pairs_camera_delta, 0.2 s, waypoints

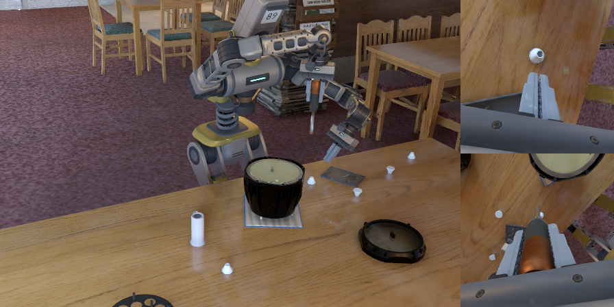R 284 -187 1795, -2 90 44, -97 -12 20, 31. L 373 19 2032, -54 81 22, -56 -54 63, 2. Base. Camera 991, 2 -90 -44

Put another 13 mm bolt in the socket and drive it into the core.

R: position x=+0 y=-1 z=+0 rotation rx=+0.0 ry=+0.1 rz=+0.0 grip=-31 | L: position x=-9 y=-4 z=-15 rotation rx=+6.5 ry=-14.3 rz=+1.2 grip=-2 | base forward=+0 left=+0 turn_left=+0.0
